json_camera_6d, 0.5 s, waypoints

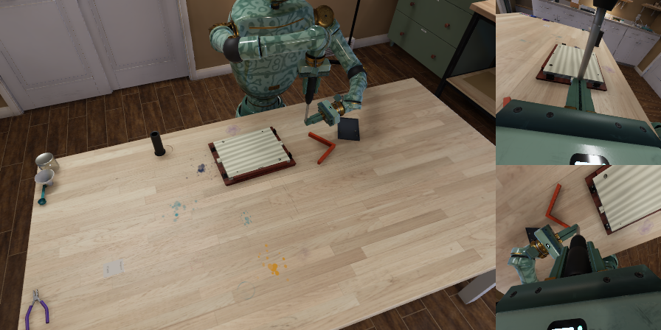R 240 -290 1275, 2 67 75, -100 8 -5, 33. L 254 -183 1399, -91 40 -2, -32 -70 63, 2. Base. Camera 1030, -1 -67 -74
{"right": {"position": [0.240, -0.290, 1.275], "rotation": [0.087, 0.741, -0.665, -0.996, 0.076, -0.045], "gripper": 0.033}, "left": {"position": [0.254, -0.183, 1.399], "rotation": [-0.244, -0.585, -0.773, -0.322, -0.703, 0.634], "gripper": 0.002}, "base": [0.000, 0.000, 0.000]}

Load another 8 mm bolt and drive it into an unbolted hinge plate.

{"right": {"position": [0.240, -0.291, 1.274], "rotation": [0.089, 0.742, -0.665, -0.996, 0.076, -0.048], "gripper": 0.000}, "left": {"position": [0.254, -0.183, 1.398], "rotation": [-0.244, -0.585, -0.773, -0.321, -0.704, 0.634], "gripper": 0.017}, "base": [0.000, 0.000, 0.000]}
